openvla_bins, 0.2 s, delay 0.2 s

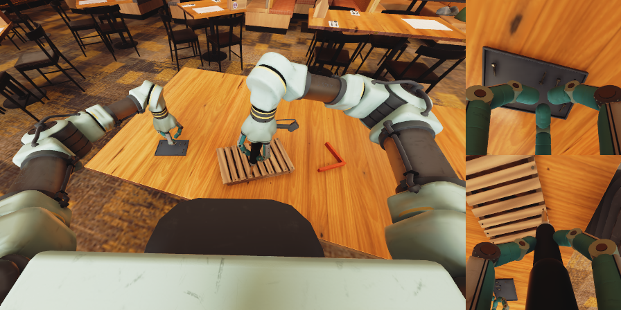R 67 -10 501, -3 59 80, -51 68 -52, 22, tips 0 -17 146, 23 8 146, -13 9 146. L -282 -74 736, 1 58 82, 71 -58 40, 12, tips 0 14 133, 12 -7 133, -12 -7 133. Base. Camera 598, 0 -58 -81

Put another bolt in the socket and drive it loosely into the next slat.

128 128 128 128 128 128 13 128 128 129 128 128 128 128 128 128 128 128 128 127 128 127 22 128 128 128 128 128 128 128 128 128 128 128 128
